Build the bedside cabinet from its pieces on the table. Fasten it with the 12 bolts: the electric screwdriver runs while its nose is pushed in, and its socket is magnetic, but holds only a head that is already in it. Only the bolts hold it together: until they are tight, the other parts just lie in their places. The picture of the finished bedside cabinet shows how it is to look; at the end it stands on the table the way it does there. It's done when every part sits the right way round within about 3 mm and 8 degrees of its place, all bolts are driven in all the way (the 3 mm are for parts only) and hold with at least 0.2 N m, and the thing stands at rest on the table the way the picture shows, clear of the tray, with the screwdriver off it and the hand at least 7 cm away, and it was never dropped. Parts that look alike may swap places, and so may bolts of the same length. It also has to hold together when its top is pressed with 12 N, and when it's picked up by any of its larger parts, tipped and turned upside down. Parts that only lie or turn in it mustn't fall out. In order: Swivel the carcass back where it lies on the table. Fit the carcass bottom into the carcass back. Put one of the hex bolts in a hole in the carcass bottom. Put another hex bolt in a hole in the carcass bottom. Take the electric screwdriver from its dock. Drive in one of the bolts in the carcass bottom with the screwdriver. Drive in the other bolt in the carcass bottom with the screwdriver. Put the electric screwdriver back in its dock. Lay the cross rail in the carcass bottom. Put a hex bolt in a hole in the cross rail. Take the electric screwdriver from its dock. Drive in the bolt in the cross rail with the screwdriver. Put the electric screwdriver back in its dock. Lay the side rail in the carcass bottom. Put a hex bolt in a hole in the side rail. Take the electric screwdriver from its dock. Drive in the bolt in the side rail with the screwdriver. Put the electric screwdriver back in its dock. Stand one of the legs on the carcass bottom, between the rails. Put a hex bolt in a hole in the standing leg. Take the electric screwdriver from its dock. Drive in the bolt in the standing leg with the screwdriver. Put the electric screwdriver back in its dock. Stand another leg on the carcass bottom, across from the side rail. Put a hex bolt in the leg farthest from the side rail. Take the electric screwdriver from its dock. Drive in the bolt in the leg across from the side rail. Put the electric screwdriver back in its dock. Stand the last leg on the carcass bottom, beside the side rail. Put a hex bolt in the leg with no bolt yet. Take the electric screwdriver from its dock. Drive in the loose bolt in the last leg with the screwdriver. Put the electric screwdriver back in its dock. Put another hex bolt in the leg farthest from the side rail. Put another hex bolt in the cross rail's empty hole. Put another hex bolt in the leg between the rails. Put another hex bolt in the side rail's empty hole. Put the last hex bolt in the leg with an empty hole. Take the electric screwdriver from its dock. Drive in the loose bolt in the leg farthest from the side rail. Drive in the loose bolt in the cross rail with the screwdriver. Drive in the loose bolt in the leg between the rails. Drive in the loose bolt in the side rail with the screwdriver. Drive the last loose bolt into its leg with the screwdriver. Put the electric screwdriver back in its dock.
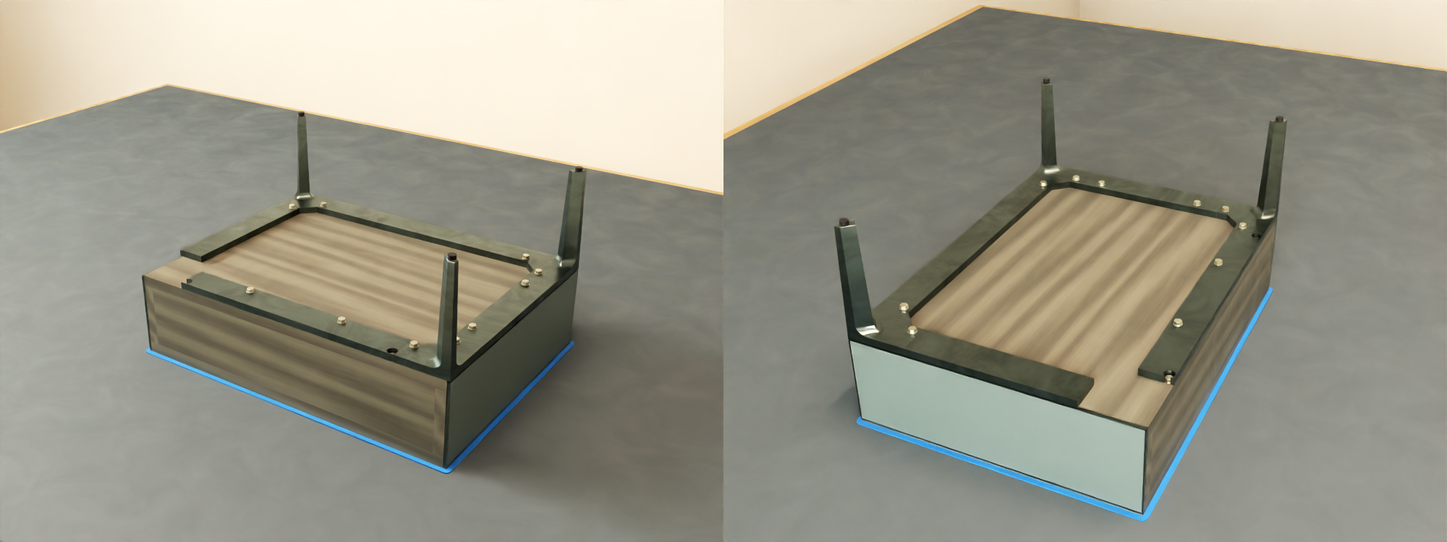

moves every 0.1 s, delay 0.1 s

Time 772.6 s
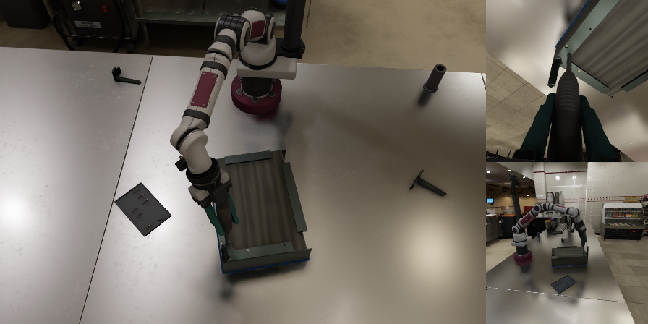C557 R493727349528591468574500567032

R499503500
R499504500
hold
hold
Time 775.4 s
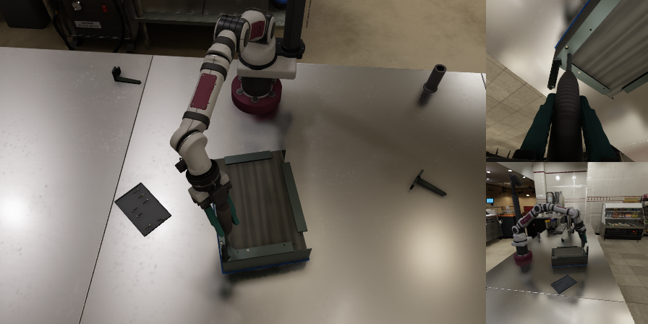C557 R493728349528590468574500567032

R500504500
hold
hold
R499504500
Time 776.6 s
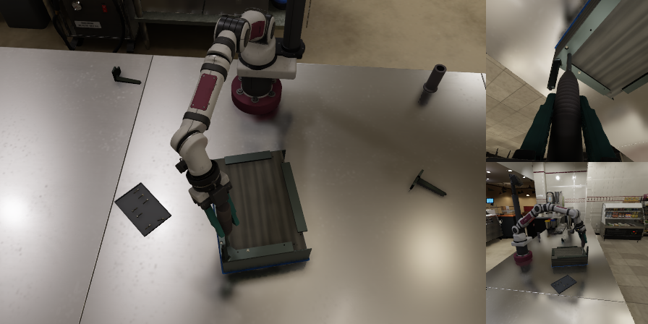C557 R493728349528590468574500567032

hold
hold
hold
hold
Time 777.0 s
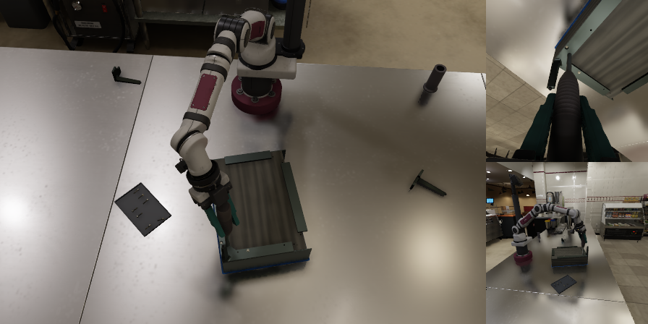C557 R493728349529590468574500567032

hold
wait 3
R499504500
hold
hold
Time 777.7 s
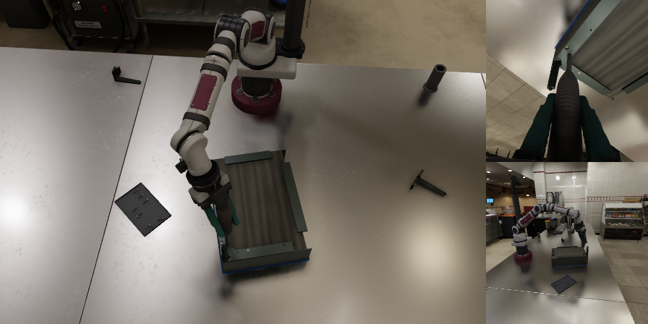C557 R493728349529590468574500567032

R500504500
hold
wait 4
R499505500
hold
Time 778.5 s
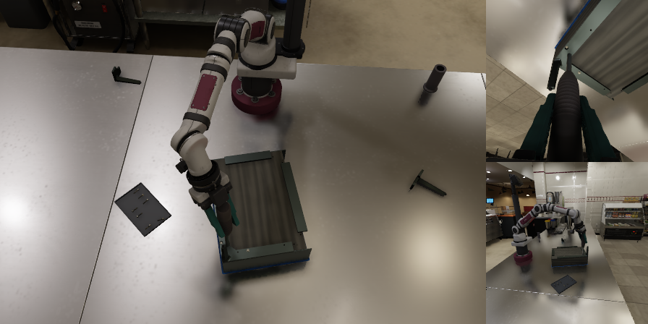C557 R493729349529590468574500567032

hold
R500504500
hold
hold
hold
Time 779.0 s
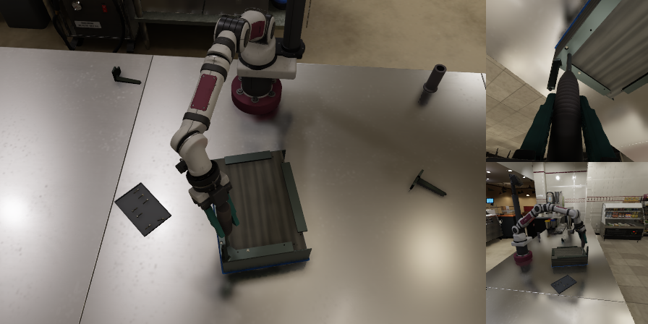C557 R493729349528590468574500567032

hold
hold
hold
hold
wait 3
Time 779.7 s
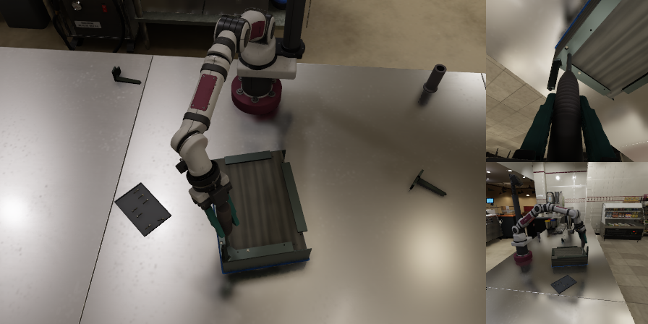C557 R493729349528590468574500567032

hold
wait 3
R499505500
hold
hold
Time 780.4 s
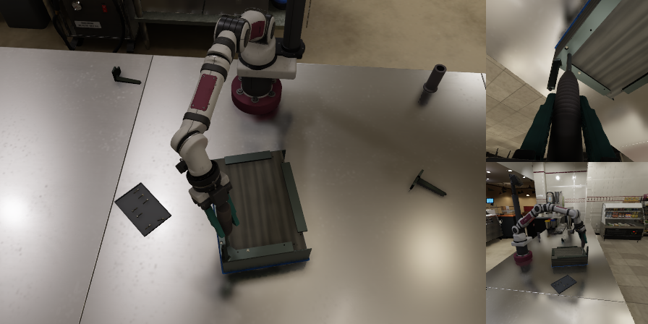C557 R493729349529590468574500567032

hold
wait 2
R500501500
R499497501500500500500
R499497501
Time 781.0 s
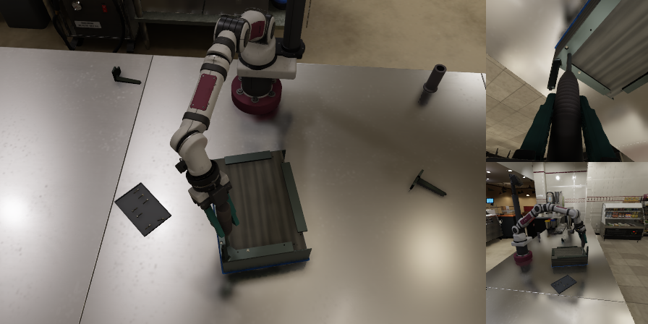C557 R493728349529590468574500567032

R499499500
hold
hold
hold
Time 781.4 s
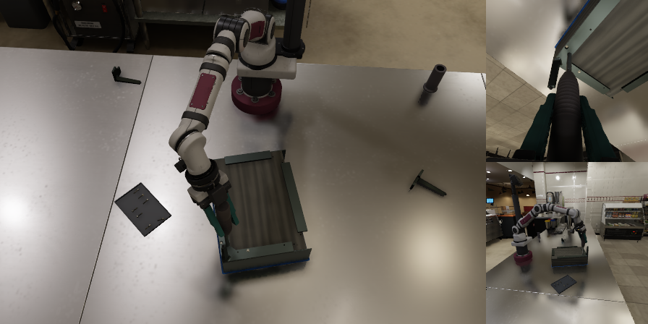C557 R493728349529590468574499567032

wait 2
R500501500
R500502500
R500503500
R500504500
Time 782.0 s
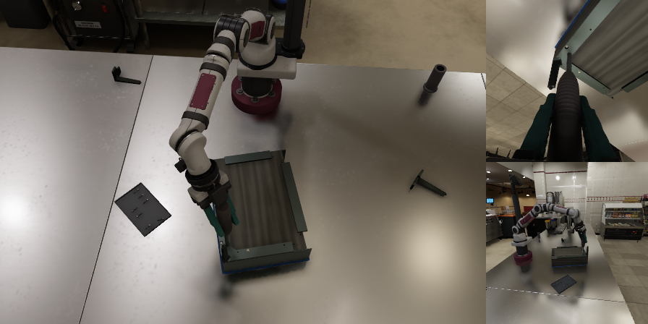C557 R493728349529590468574500567032

hold
hold
R499504500
R499504500
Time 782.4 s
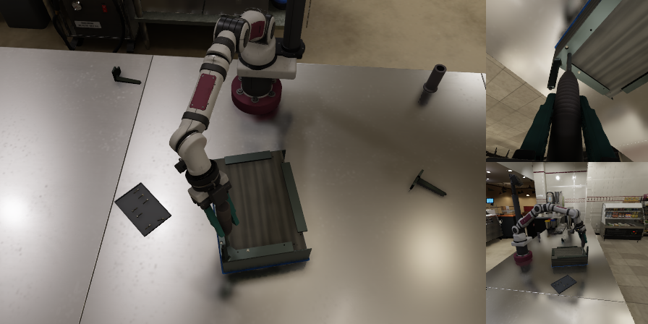C557 R493728349529590468574500567032

hold
hold
R500504500
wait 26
R500501500
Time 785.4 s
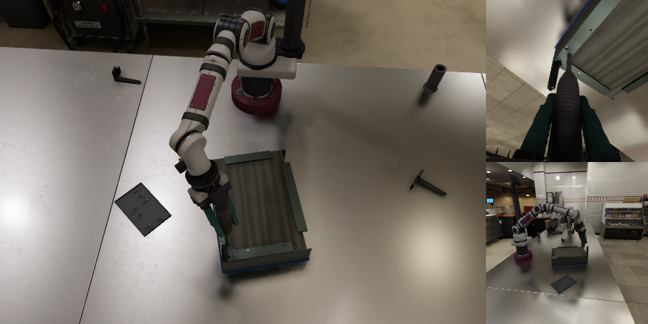C557 R493728349529590468574500567032

R500498500
R501493500
R502487500
R508481499
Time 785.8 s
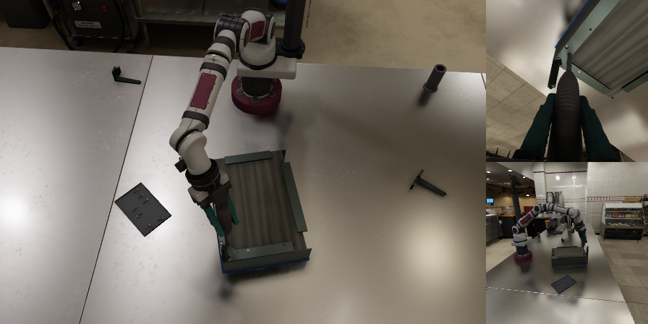C557 R493726349529590468574500567032

R516482499501499500500
R527486499502498500500
R537492500502498500500
R546496500502497500500
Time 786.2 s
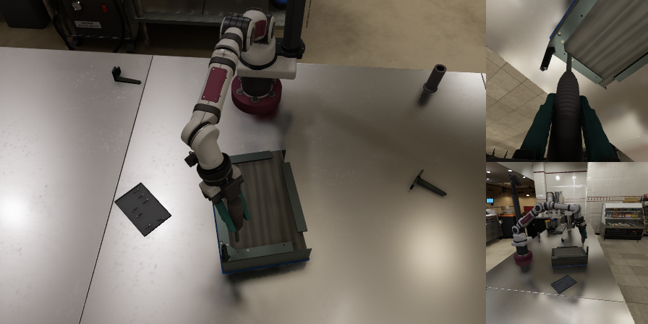C557 R504720349529591471573499568032

R552499501503497501500
R554499501503497501500
R555500502502497501500
R556500504502497500500
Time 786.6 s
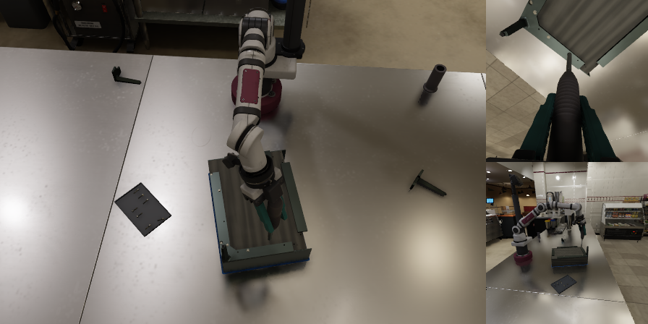C557 R523720349528593475571498571032

R556499507502497500500
R555499510502497501500
R555500511502497501500
R554500513501497501500
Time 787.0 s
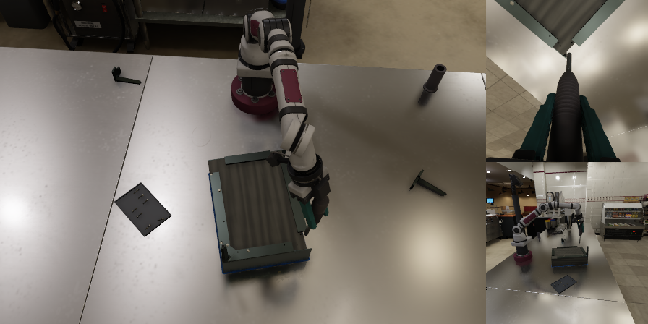C557 R549720353527594479567497574032

R553499515501497501500
R552497518501497501500
R552498521
R550498523501498500500
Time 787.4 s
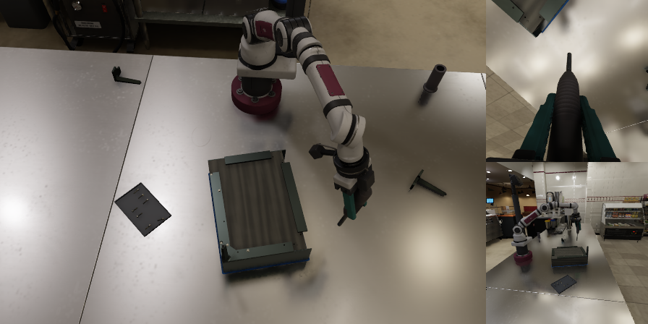C557 R569720359526595481565497576032

R548498525501497501500
R547498526501497501500
R548498527500497501500
R547498529500497501500
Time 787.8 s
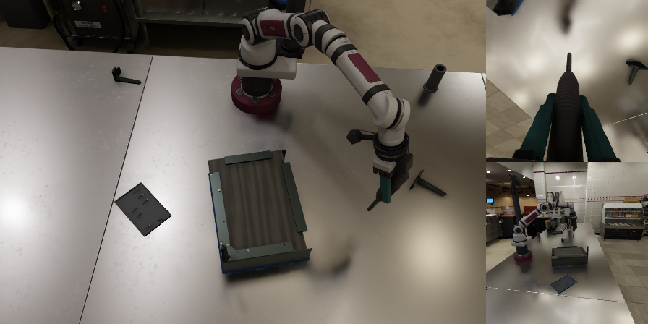C557 R592720371524595483562498579032

R545498531500497500500
R544499534500497500500
R543499537
R542498539500498500500
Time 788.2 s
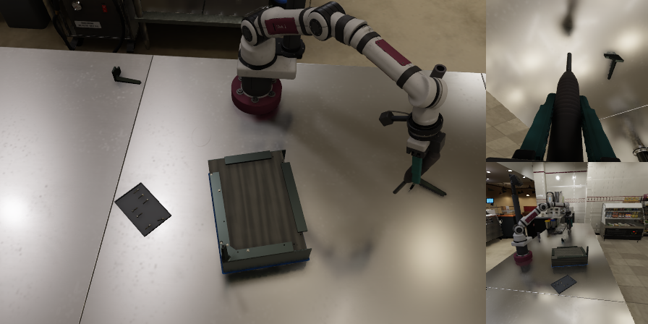C557 R611720385524596483559499581032

R541498540500497500500
R540498540500497500500
R538498539499497500500
R535498541499497500500
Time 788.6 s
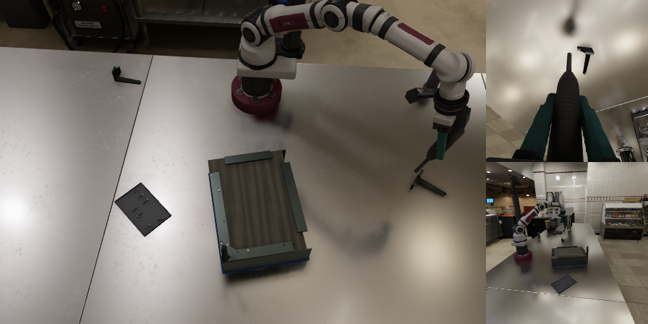C557 R627719401524596483556501583032

R533499544
R530498545500498499500
R528496545499497499500
R527496546499497499500
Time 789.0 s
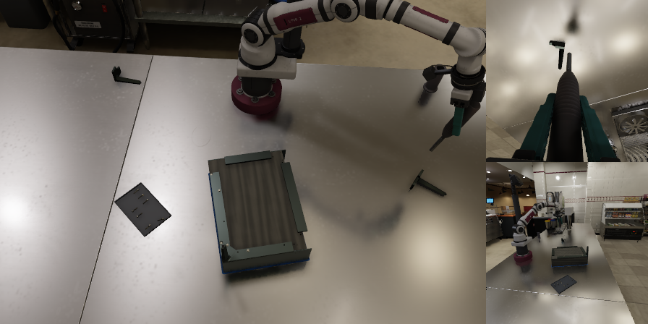C557 R641718420525595482553502585032

R528498548499497499500
R526499550500497499500
R523498551500497499500
R521497552500497498500
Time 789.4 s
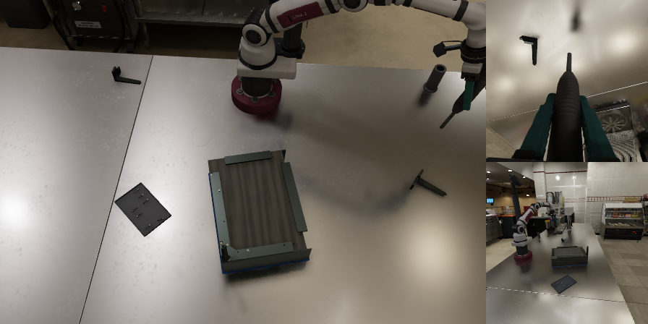C557 R650718438526595482550502586032

R520497552499497498500
R519496551499498498500
R518495551500498498500
R515495552500497498500
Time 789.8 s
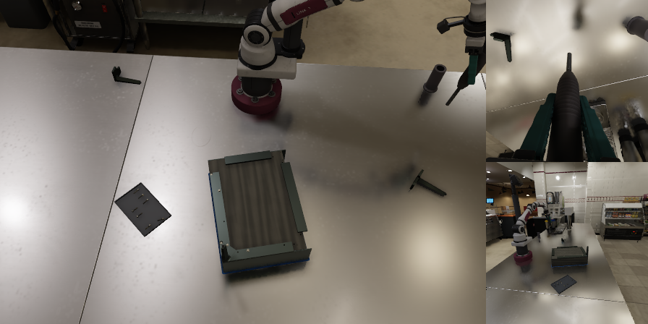C557 R660717462530594481547503588032

R511496553500497498500
R509496554500497497500
R508497554500497497500
R506498553500497498500
